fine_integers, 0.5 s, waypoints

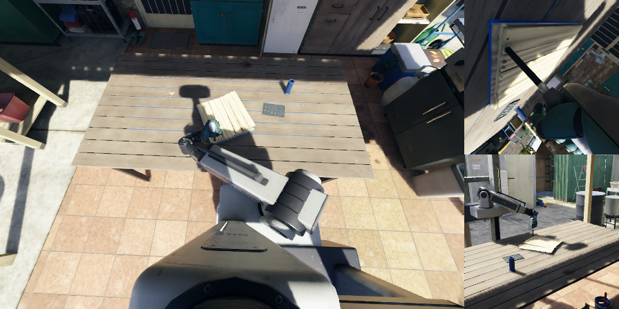R 447 230 140, 20 -97 -10, 93 22 -30, 0, tips 36 65 102, 18 32 74, 5 29 74, -8 26 69, -20 27 70. Base. Camera 7 175 884, 36 1 -93, 3 -100 0
44746,23018,14003,9308,15874,-12332,0,3561,6540,10175,1848,3226,7418,533,2882,7354,-822,2560,6916,-1999,2716,6970,0,0,0

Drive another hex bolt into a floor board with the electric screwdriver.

45242,22529,13799,9543,16212,-12610,0,3371,6895,10002,1896,3148,7278,535,2881,7343,-922,2860,5415,-1714,2798,5285,0,-7,-2
